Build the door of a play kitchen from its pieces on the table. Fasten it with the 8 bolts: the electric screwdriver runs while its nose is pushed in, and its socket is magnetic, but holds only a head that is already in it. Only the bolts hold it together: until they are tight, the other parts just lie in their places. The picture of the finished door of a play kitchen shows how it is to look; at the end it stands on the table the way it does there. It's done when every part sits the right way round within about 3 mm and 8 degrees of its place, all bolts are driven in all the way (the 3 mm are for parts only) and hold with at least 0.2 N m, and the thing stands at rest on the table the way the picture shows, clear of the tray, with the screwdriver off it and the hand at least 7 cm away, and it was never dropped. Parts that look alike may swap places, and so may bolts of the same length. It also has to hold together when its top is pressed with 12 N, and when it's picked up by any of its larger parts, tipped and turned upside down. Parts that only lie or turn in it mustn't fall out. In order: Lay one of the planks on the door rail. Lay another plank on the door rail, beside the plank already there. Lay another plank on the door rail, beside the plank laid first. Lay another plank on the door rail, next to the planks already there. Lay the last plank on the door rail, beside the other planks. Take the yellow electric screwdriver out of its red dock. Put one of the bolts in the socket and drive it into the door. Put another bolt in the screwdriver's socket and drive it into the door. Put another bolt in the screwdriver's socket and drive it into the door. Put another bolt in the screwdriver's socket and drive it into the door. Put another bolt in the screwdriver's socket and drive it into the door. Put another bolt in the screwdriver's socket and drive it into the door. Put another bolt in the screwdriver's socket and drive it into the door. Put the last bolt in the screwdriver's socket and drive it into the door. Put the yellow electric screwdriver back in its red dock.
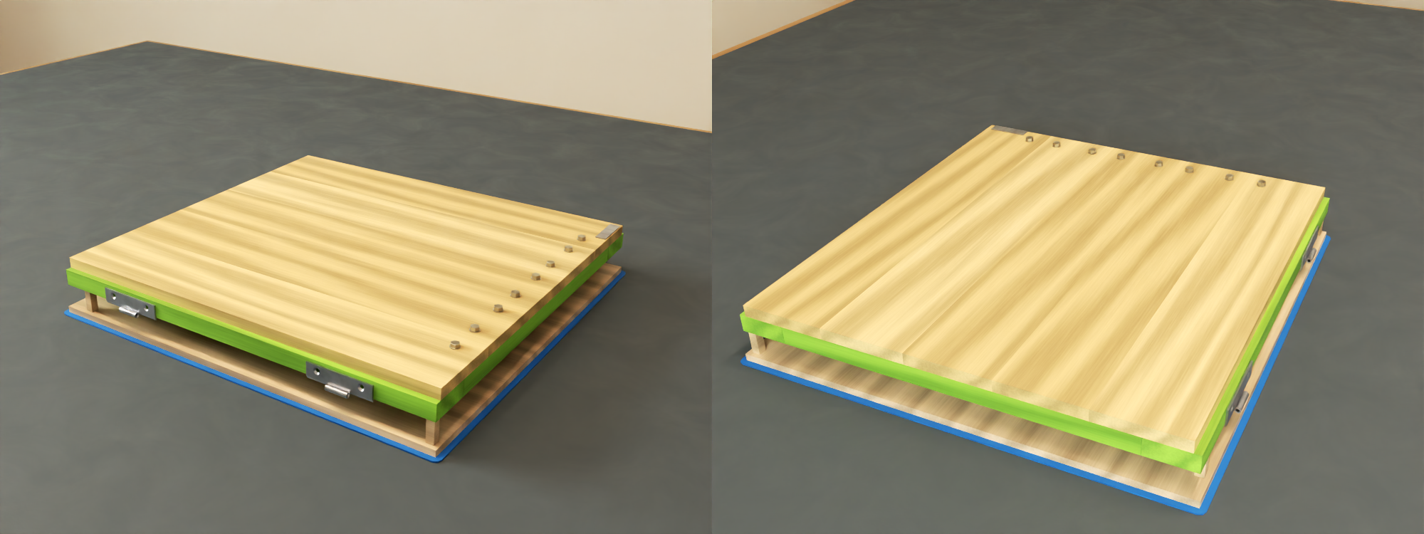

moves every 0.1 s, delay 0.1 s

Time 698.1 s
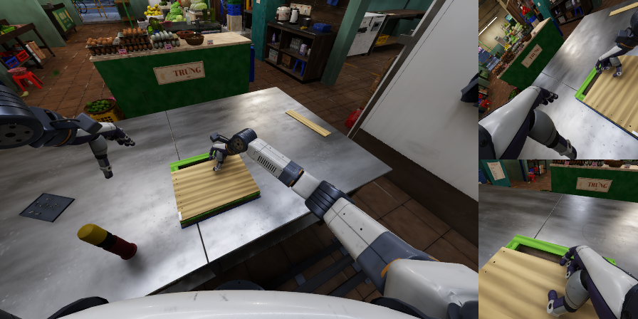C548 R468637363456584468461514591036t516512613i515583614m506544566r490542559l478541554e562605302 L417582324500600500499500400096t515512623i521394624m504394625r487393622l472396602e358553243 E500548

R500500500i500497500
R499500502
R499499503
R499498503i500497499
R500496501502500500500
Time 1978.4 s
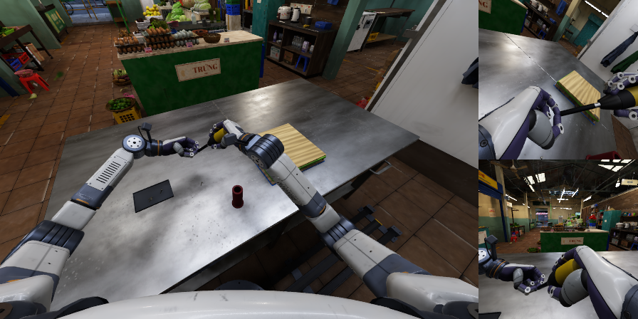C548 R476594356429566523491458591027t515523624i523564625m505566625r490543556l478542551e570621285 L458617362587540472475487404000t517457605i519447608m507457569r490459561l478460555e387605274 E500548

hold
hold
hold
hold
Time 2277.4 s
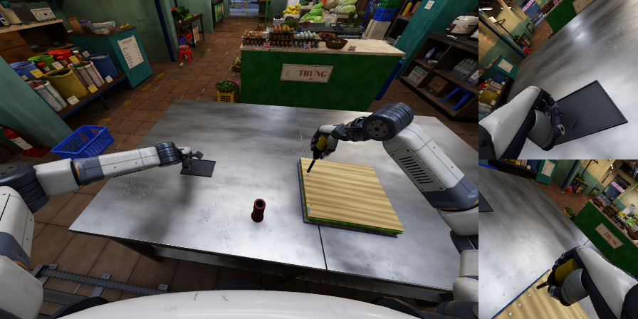C548 R571604352493600499474499597027t515524624i524565625m506567625r490543556l478542551e625589267 L441645370499600505502505400000t518460605i520447607m507456565r490458558l479459552e381572291 E500548

hold
hold
hold
R495496500500501502500 L500494500
R487493501501502504500 L500483500
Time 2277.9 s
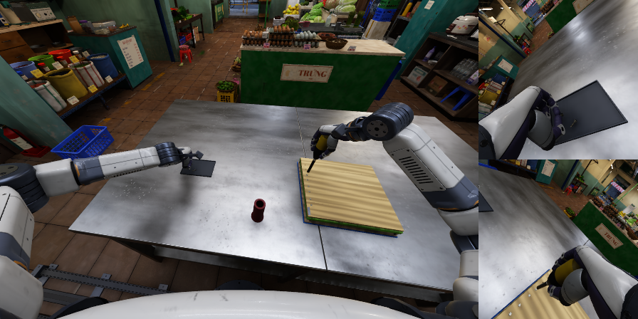C548 R570604352493600499474499597027t515524624i524565625m506567625r490543556l478542551e625589268 L441645370499600505502505400000t518460606i520447607m507456565r490458558l479459552e381572291 E500548

R477488501501504507500 L502475500500501497500
R469485501501505510500 L506472499499503492500e492486495
R465482500502506511500 L510475498498505488500
R464481500502506512500 L512477498498506485500
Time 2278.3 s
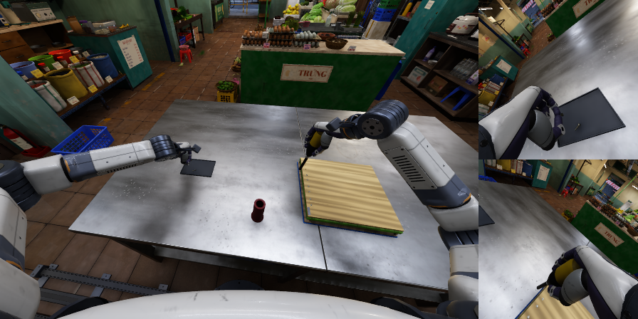C548 R560599353481598501480495598027t515524624i524565625m506567625r490543556l478542551e620592273 L443635370507600504500504400000t518460606i520447607m507455565r490458558l479459552e378567289 E500548

R463482500501506512500 L513480497498507484500
R462483501501506512500 L513481497498507484500
R462483501502506511500 L514484497498506484500
R463483500502506512500 L514484497498506484500
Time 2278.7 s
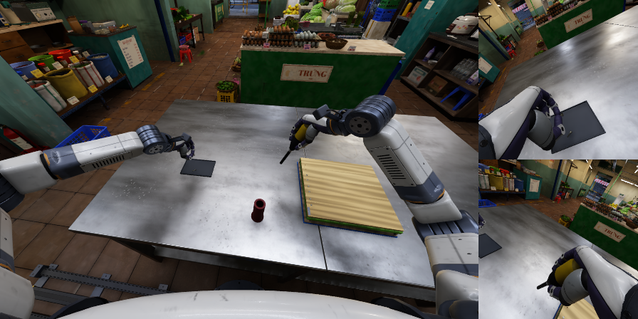C548 R543592353465593506491490599027t515524624i524565625m506567625r490543556l478542551e612597280 L449627368529596499491502400000t518460606i520447607m507455565r490458558l479459552e375565286 E500548

R463483499502506512500 L514484496497506484500
R462484499501506512500 L514484496497507484500
R463484500501506512500 L514484497496507484500
R463484500502507512500 L513483498496506484500
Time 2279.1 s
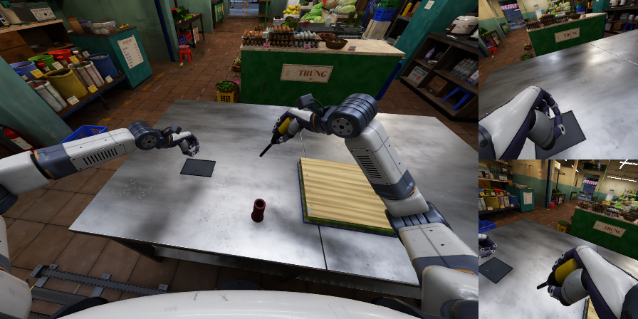C548 R527585353450586512502488599027t515524624i524565625m506567625r490543556l478542551e602601287 L456620366549587492482501402000t518460606i520447607m507455565r490458558l479459552e374566284 E500548

R463484500502507511500 L514483498496506485500e502505501
R463484499502506511500 L514484498496506485500
R462484499501506512500 L515483498495507484500
R462486501501506512500 L515484498495507484500
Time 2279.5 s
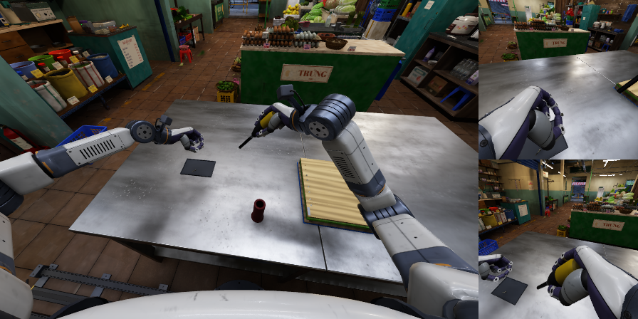C548 R511579353438576519513486598027t515524624i524565625m506567625r490543556l478542551e589605294 L463612366566573482474500404000t518460606i520447607m507455565r490458558l479459552e376570285 E500548

R463491503502505510500 L513485498496506486500
R464500504502504508500 L510489498497504489500
R470508503501503505500 L506493497498503493500
R478512504 L503496498
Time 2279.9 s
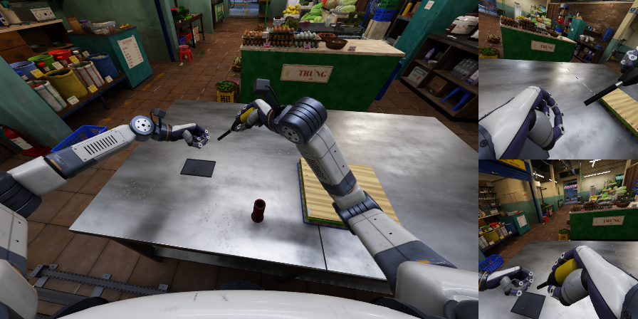C548 R497576355430567525521487597027t515524624i524565625m506567625r490543556l478542551e578608296 L468607364575560473466500406000t518460606i520447607m507455565r490458558l479459552e378574286 E500548

R488510503500500501500 L501499499499500499500
R496505502 L501500500
R500500500 L500499500
hold
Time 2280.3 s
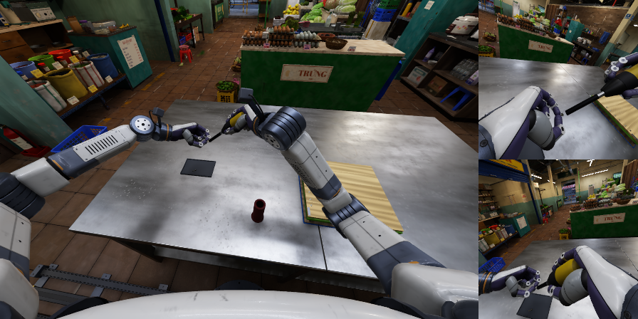C548 R490580356429566525523487597027t515524624i524565625m506567625r490543556l478542551e574610295 L469606364577557472466500406000t518460606i520447607m507455565r490458558l479459552e378575286 E500548

L500499500
hold
hold
hold
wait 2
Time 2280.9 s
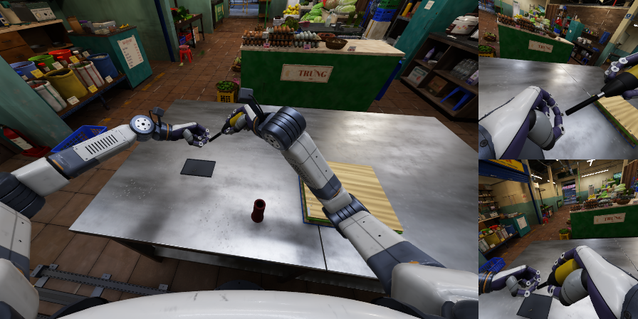C548 R490580356429566525523487597027t515524624i524565625m506567625r490543556l478542551e574610295 L469605364577557472466500406000t518460606i520447607m507455565r490458558l479459552e378575286 E500548

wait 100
Lt501498499
hold
hold
hold
L501500499501500504500
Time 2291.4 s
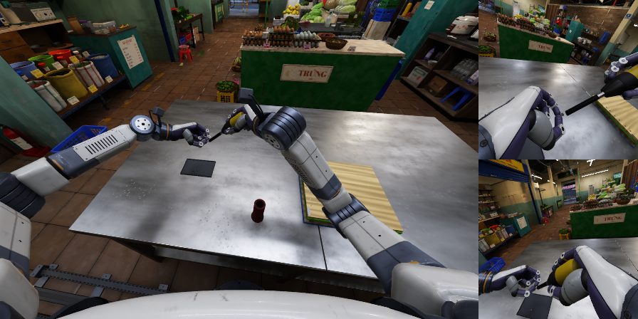C548 R490580356429566525523487597027t515524624i524565625m506567625r490543556l478542551e574610295 L469605364577557472466500406000t519460606i520447607m507455565r490458558l479459552e378575286 E500548

L502499498502499507500
L503498498502499506500t500498499
L503499498
L502499499
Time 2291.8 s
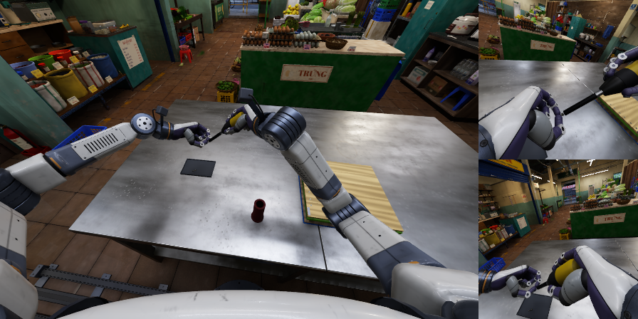C548 R490580356429566525523487597027t515524624i524565625m506567625r490543556l478542551e574610295 L469605364573563474466500406000t519460606i520447607m507455565r490458558l479459552e378572287 E500548

L501499499
L501499499
L501499500
hold
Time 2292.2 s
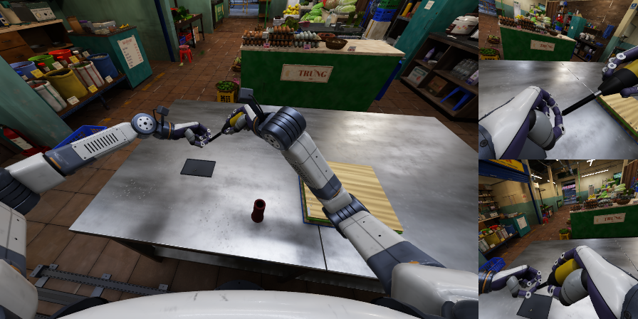C548 R490580356429566525523487597027t515524624i524565625m506567625r490543556l478542551e574610295 L470605363573563474467500406000t519460606i520447607m507455565r490458558l479459552e378572287 E500548

Rt504529490 L501499501
L501499500
L501499499
L500499498
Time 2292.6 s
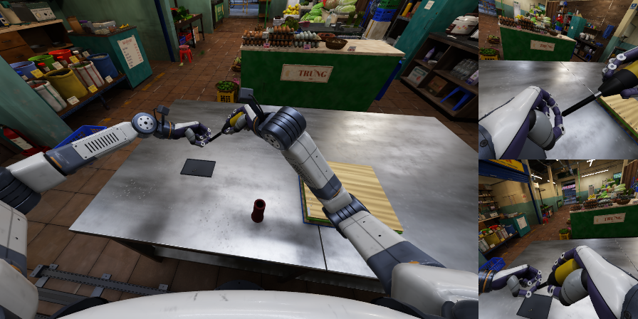C548 R490580356429566525523487597027t516524624i524565625m506567625r490543556l478542551e574610295 L470605364573563474466500406000t518460606i520447607m507455565r490458558l479459552e378571287 E500548

L499499498
L500499499
hold
L501500500
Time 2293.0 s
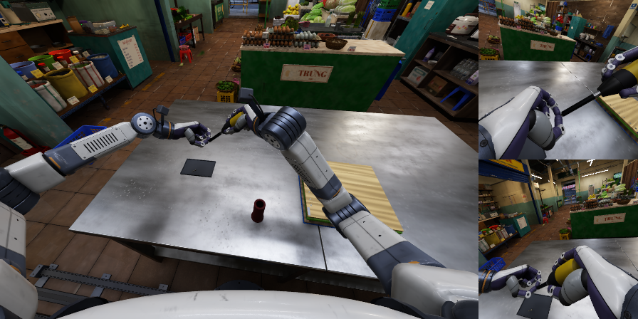C548 R490580356429566525522487597027t516524624i524565625m506567625r490543556l478542551e574610295 L470605363573563474466500406000t518460606i520447607m507455565r490458558l479459552e378571287 E500548

Rt503529490
hold
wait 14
Li500504498
Rt502529490
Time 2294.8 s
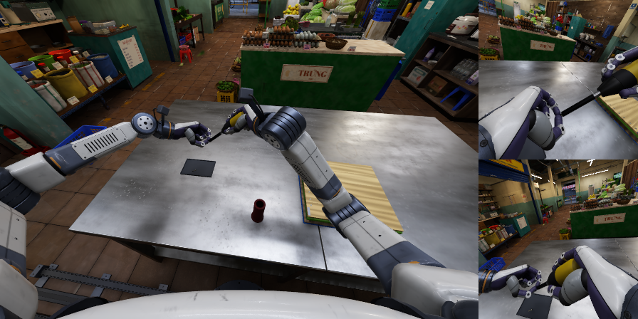C548 R490580356429566525523487597027t516524624i524565625m506567625r490543556l478542551e574610295 L470605363573563474466500406000t518460606i519447607m507455565r490458558l479459552e378571287 E500548

hold
hold
Rt503529490
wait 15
Lt500497499
hold
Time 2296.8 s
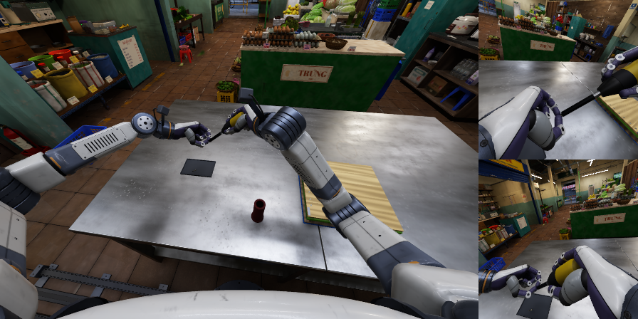C548 R490580356429566525523487597027t515524624i524565625m506567625r490543556l478542551e574610295 L470605363573563474466500406000t518460606i519447607m507456565r490458558l479459552e378571287 E500548

Rt504529490
hold
hold
hold
